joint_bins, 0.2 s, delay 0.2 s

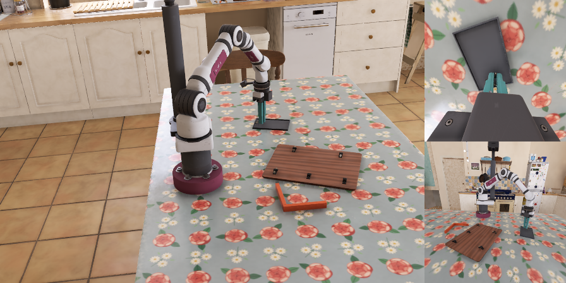R joints -55 55 79 -14 54 79, 277 400 25, 0 1 -100, -62 -78 -1, 6. Camera 45 -1306 819, 1 89 -46, 100 -4 -7

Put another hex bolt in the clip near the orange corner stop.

128 130 125 126 131 85 0
